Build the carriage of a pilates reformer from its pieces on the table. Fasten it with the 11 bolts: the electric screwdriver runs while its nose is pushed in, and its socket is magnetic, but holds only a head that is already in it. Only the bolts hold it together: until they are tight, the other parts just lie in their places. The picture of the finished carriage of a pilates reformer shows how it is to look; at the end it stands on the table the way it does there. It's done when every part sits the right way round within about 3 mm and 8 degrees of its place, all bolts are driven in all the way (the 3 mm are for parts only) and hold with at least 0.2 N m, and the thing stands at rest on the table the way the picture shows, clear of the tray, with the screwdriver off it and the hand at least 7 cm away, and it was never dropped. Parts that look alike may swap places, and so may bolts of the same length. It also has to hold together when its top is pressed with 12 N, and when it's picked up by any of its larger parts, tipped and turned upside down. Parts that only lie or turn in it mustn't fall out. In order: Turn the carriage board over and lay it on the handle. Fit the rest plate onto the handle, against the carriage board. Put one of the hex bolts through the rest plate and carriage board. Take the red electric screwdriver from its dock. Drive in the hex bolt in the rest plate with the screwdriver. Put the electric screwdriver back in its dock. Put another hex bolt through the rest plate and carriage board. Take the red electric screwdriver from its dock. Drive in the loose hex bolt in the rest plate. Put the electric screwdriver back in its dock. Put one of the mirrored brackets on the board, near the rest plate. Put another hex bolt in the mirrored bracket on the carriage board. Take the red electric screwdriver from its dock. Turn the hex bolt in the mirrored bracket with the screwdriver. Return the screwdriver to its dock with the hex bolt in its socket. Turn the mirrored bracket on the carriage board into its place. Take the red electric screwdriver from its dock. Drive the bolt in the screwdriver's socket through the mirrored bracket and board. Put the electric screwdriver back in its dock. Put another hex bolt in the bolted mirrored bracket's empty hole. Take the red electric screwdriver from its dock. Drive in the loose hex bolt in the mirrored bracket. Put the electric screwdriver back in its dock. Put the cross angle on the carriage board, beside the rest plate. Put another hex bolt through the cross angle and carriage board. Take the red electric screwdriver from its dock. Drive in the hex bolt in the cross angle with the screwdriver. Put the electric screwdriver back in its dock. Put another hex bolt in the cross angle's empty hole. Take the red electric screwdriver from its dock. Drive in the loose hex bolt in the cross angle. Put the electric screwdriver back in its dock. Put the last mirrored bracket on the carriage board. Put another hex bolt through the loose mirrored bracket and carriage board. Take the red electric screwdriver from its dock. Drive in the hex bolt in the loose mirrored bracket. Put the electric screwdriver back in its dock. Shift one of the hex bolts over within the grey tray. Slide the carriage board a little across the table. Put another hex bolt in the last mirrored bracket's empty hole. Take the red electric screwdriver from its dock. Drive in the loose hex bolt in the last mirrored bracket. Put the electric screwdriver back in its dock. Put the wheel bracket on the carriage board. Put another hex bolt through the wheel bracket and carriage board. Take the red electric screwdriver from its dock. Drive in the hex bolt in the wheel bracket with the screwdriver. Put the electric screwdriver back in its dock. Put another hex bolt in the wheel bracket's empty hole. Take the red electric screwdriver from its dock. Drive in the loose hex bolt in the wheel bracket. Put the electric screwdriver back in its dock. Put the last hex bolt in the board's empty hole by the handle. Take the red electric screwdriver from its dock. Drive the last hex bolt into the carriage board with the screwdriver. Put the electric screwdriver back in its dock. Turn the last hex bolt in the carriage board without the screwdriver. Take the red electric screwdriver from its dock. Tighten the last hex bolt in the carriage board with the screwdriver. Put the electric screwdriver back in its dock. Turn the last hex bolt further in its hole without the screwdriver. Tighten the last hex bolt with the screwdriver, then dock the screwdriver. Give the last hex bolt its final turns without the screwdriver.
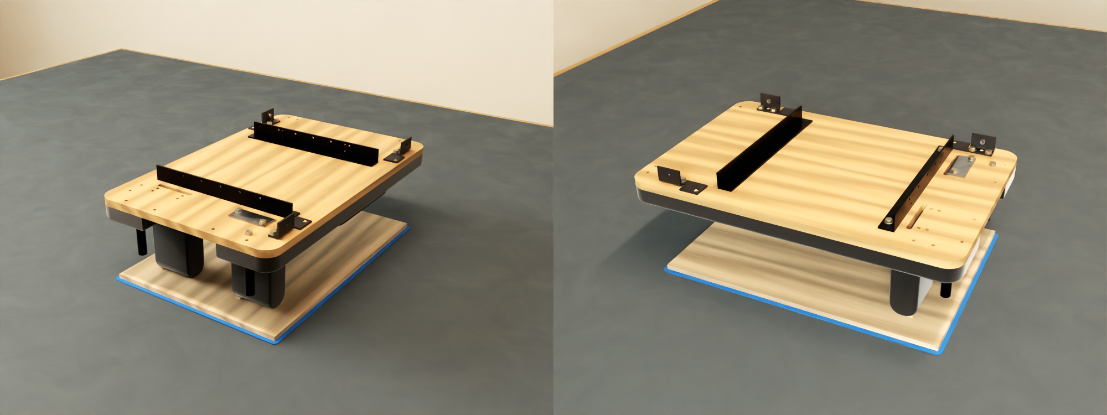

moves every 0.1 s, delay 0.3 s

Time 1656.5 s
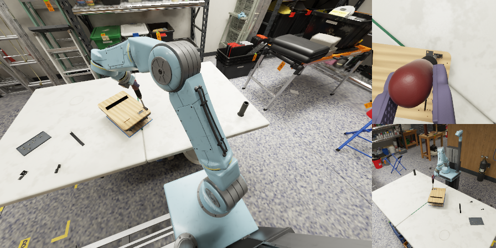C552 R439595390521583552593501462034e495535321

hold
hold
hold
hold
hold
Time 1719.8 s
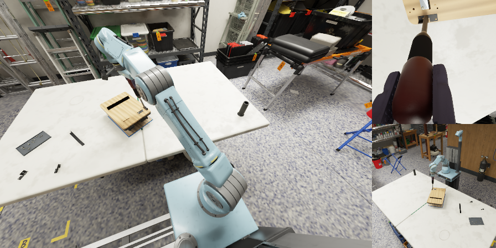C552 R429597396510599505420504560034e478556333

hold
R500499500500499501500
hold
hold
hold
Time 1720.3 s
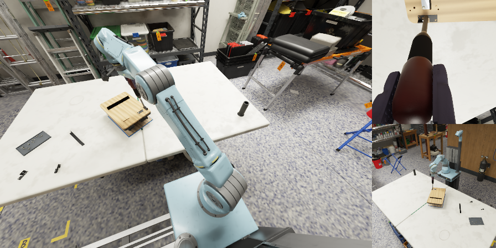C552 R429597395509599506415504553034e479554333

hold
hold
hold
hold
hold
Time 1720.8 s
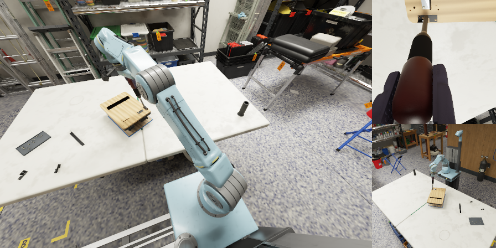C552 R429597395509599506415504552034e479554332

hold
hold
hold
hold
hold
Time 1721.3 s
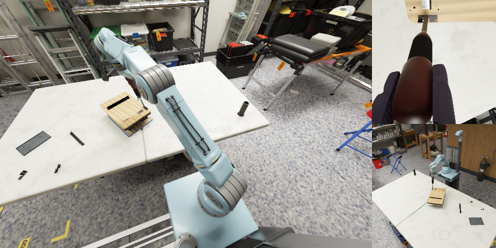C552 R429597395509599506415504552034e479554333

hold
hold
hold
hold
hold
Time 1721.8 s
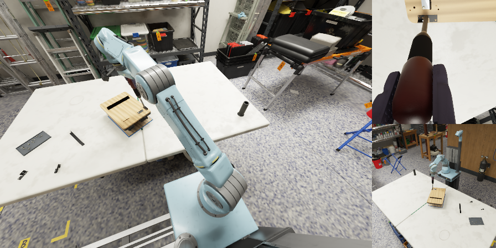C552 R429597395509599506415504552034e479554333

hold
hold
hold
hold
hold
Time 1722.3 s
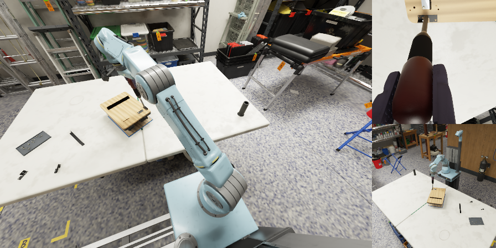C552 R429597395509599506415504552034e479554333

hold
hold
hold
hold
hold
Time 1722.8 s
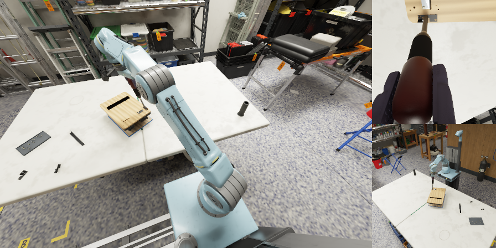C552 R429597395509599506415504552034e479554332

hold
hold
hold
hold
hold
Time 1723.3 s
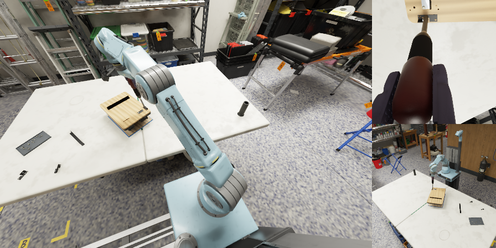C552 R429597395509599506415504552034e479554332

hold
hold
hold
hold
hold
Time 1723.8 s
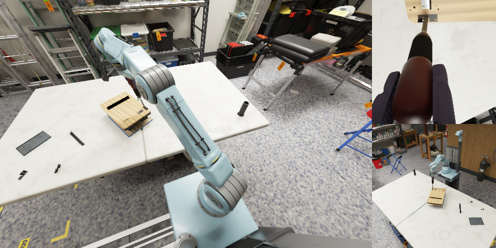C552 R429597395509599506415504552034e479554332

hold
hold
hold
hold
hold
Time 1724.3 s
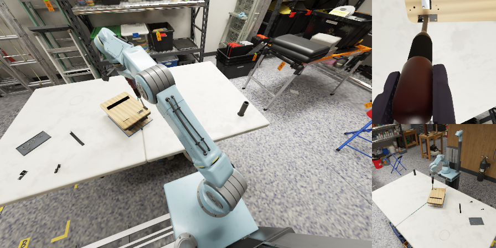C552 R429597395509599506415504552034e479554332

hold
hold
hold
hold
R499500498499495501500
